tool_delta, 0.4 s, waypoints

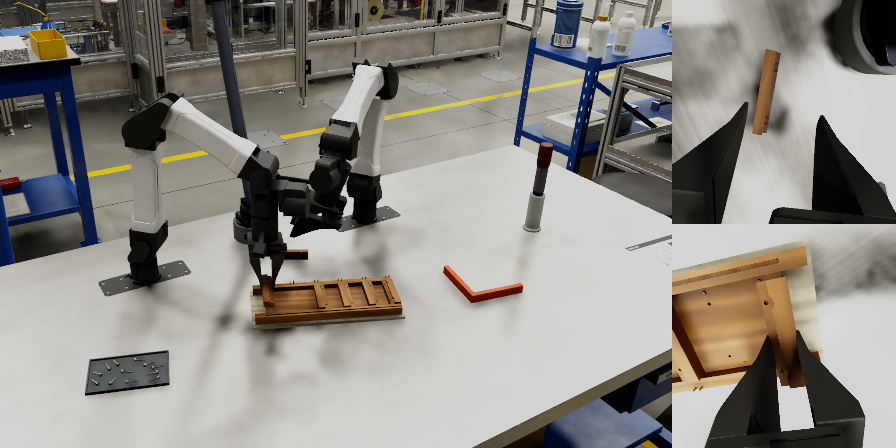R -125 813 1225, 1 99 -15, -99 -1 -15, 21. L -81 797 1455, -34 94 -2, -4 0 100, 60. Camera 873, 1 48 88, 100 -2 0

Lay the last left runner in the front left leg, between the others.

R497496510501500500490 L479490514500501501480
